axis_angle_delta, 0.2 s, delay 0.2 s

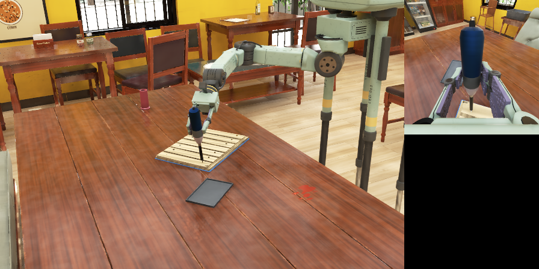R 905 169 164, 59 68 -45, 76 -65 1, 37. Base. Camera 1398 1373 690, -36 -85 -39, -91 41 -5

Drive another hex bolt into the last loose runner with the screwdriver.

position: -0.3 -0.4 0.1; rotation: 0.76 -0.65 0.00 3.5; gripper: 2.0
base: 0.0 0.0 0.0
